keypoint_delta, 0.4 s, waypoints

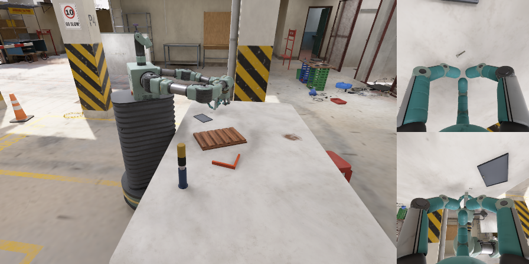R 172 536 1486, -5 82 57, -89 -29 35, 14, tips 0 -15 133, 13 7 133, -13 7 133. L 134 670 1706, -8 99 5, -92 -10 38, 12, tips 0 14 132, 12 -7 133, -12 -7 132. Base. Camera 702, 0 47 88, 100 0 0

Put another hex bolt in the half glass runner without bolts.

R500500500504502498496499501t500500500i500500500m501500500 L502522500495498500495499500t500500500i500500500m500500500 B500500500
